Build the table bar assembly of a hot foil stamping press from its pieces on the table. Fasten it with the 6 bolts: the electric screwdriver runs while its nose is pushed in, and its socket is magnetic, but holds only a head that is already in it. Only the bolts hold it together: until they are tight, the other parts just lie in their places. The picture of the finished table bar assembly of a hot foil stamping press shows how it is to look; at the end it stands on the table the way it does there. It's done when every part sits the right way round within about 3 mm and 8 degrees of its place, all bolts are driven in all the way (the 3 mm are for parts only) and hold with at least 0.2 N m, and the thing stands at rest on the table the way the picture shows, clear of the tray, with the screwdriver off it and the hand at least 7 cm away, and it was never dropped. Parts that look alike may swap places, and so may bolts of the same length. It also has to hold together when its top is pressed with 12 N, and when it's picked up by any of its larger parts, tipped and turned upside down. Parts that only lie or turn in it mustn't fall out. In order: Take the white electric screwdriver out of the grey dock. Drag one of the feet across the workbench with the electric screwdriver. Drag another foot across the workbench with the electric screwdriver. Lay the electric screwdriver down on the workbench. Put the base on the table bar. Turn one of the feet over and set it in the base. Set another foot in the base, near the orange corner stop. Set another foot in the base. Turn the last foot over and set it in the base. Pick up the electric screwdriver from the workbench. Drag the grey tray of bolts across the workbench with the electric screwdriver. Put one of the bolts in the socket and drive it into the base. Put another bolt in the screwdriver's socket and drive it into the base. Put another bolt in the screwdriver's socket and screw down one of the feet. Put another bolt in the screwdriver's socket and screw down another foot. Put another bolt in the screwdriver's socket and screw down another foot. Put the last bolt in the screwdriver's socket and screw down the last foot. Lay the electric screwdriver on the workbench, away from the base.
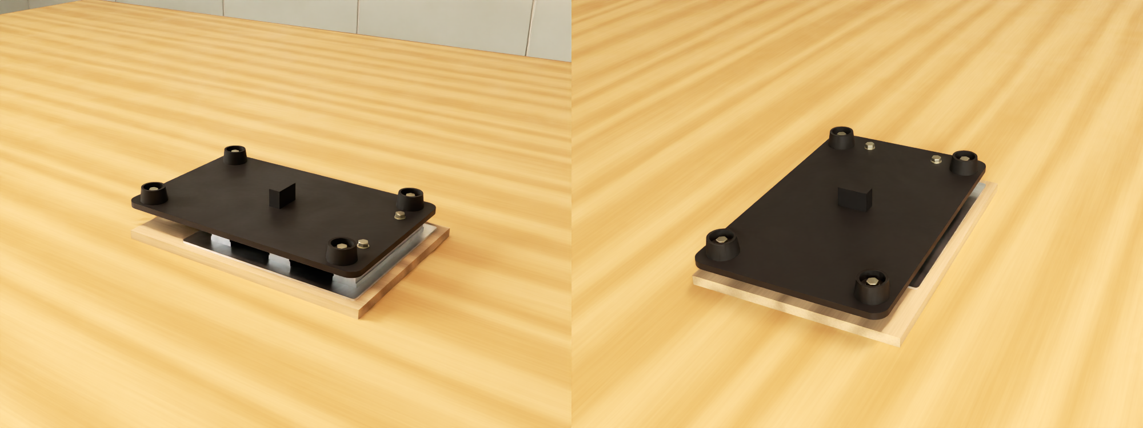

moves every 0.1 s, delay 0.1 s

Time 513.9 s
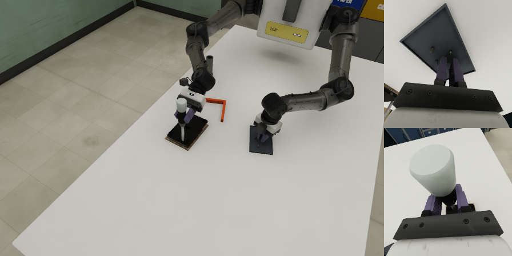C548 R493672420452541422415500552031e511652538 L577707426497600497563500422010e654672459

R500502501
R500503502
R500505502
R501505502
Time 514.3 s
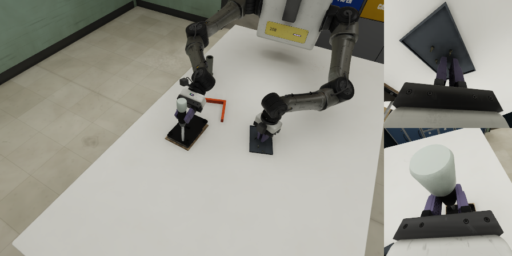C548 R493672421453541422415500552031e511652539 L577707426497600497563500422010e654672459

R501505502
hold
R500505501
R500505501
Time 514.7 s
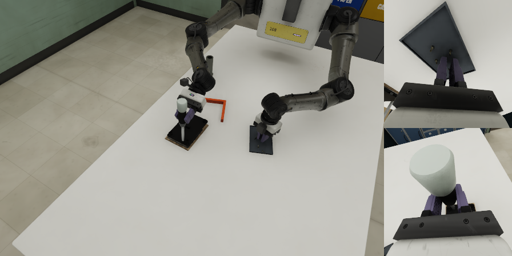C548 R493673421452541422415500552031e511652539 L577707426497600497563500422010e654672459

hold
hold
hold
hold
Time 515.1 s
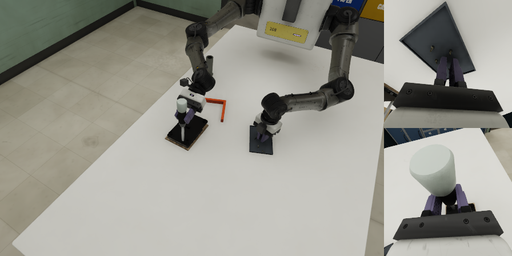C548 R493673421452541422415500552031e511652539 L577707426497600497563500422010e654672459

hold
R501505502
hold
R501506501
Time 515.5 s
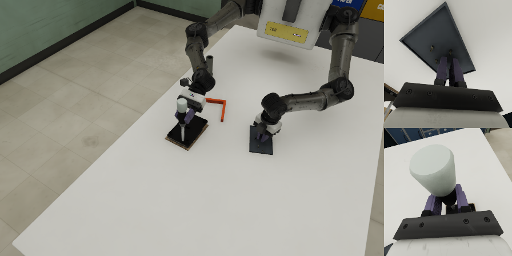C548 R493673421452540422415500552031e510653539 L577707426497600497563500422010e654672459

hold
hold
hold
hold
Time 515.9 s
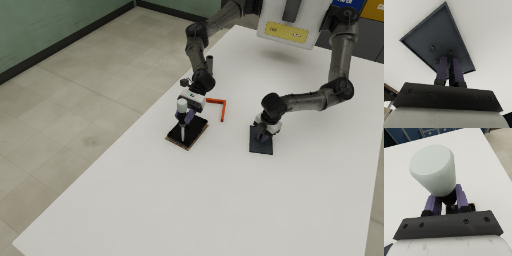C548 R493673421452541422415500552031e511653539 L577707426497600497563500422010e654672459

hold
hold
hold
R501505502
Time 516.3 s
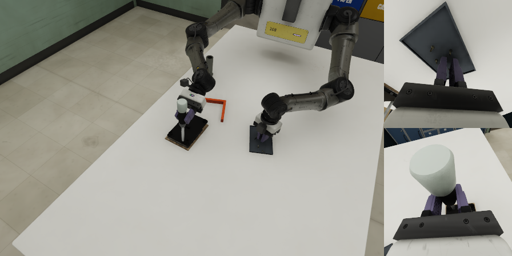C548 R493673421452541422415500552031e511653539 L577707426497600497563500422010e654672459

hold
hold
R501505501
hold
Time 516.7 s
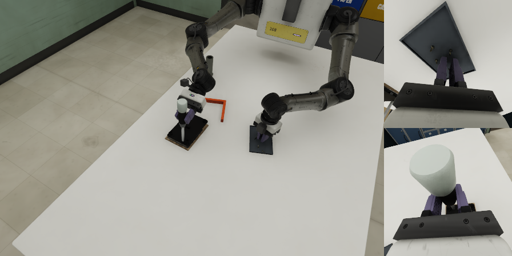C548 R493673421452540422415500552031e511653539 L577707426497600497563500422010e654672459

R501505501
hold
hold
R501505501
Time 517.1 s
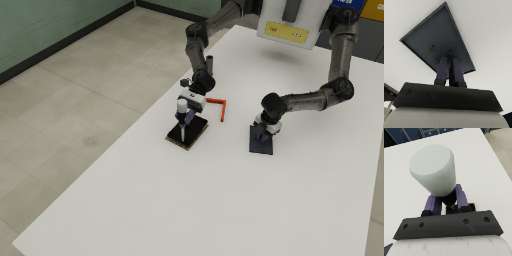C548 R493673421452540422415500552031e511653539 L577707426497600497563500422010e654672459

hold
R501505502
hold
hold
